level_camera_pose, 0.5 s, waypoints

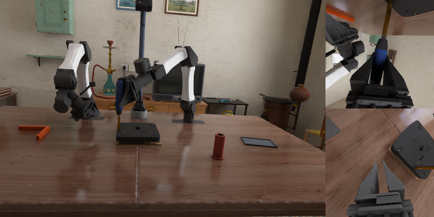R -297 301 1066, 54 75 37, 82 -37 -44, 18. L -175 226 967, -65 39 -65, 71 -1 -71, 30. Camera 386, 2 23 97, 100 -7 0
R426575517554575537582463456018 L456556492435539435571499429030

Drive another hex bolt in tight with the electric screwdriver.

L456557492435539435571499429020
